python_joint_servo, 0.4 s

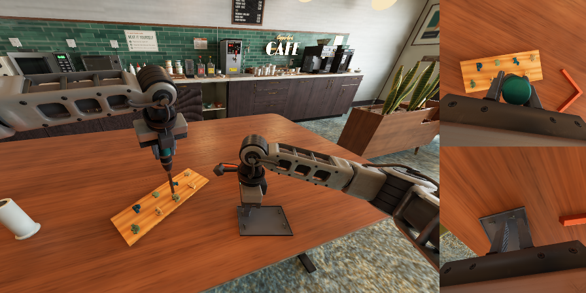R joints 67 40 -71 109 -105 99 -13, 414 -148 31, 0 0 -100, 98 -21 0, 19. L joints 107 20 -94 90 -99 92 -91, 524 73 189, 39 15 -91, 34 -94 -1, 32. Torso joints 292. Base. Head -10 31. Camera 129 -16 430, 85 -15 -51, -18 -98 0
right.servo_j([1.176, 0.698, -1.239, 1.899, -1.836, 1.727, -0.226])
right.gripper.move(0.019)
left.servo_j([1.861, 0.352, -1.646, 1.572, -1.721, 1.599, -1.592])
left.gripper.move(0.032)
torso.move(0.292)
base.move(0.000, 0.000, 0.000)
head.move(-0.181, 0.533)

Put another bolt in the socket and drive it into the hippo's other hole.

right.servo_j([1.162, 0.680, -1.257, 1.886, -1.859, 1.707, -0.254])
left.servo_j([1.854, 0.339, -1.648, 1.559, -1.720, 1.599, -1.593])
left.gripper.move(0.023)
